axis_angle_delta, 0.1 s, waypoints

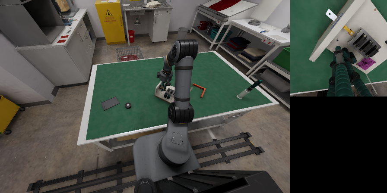R 547 -136 90, 0 0 -100, 59 -81 0, 9. Base. Camera 12 153 766, 58 -13 -80, -22 -98 0

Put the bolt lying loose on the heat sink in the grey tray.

position: 0.1 0.5 4.2; gripper: 0.0
base: 0.0 0.0 0.0
